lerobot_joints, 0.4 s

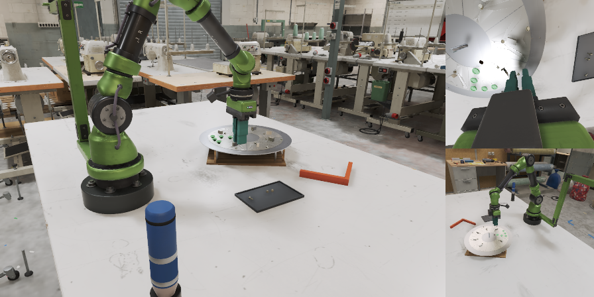R joints 6 20 7 115 -18 54 -5, 370 5 85, 0 0 -100, -10 -99 0, 13. Camera -172 -743 401, 51 79 -35, 84 -54 1
{"j1.pos": 5.5, "j2.pos": 19.5, "j3.pos": 7.3, "j4.pos": 114.7, "j5.pos": -17.6, "j6.pos": 53.7, "j7.pos": -5.0, "grip.pos": 14}

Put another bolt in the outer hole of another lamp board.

{"j1.pos": 10.5, "j2.pos": 15.3, "j3.pos": 3.4, "j4.pos": 118.0, "j5.pos": -14.8, "j6.pos": 54.3, "j7.pos": -3.4, "grip.pos": 17}
